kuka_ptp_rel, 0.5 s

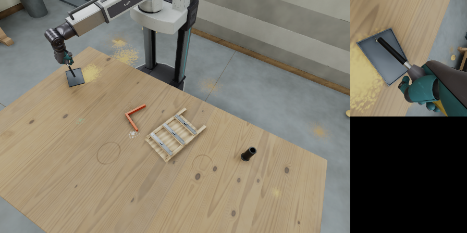R joints 18 81 158 -22 -84 4, 591 -243 84, -69 -8 -72, 67 -46 -59, 0, tips 36 64 103, 19 31 74, 6 28 74, -9 26 68, -20 28 67. Torso joints 660. Base. Camera 1118 742 943, -50 -21 -84, -49 87 7

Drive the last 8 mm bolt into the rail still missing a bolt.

PTP_REL {A1 3.75, A2 -3.76, A3 17.3, A4 7.14, A5 0.39, A6 1.91}
SET_index({index_x 0.1, index_y 1.1, index_z 0.1})
SET_middle({middle_x 0.0, middle_y 1.3, middle_z -0.9})
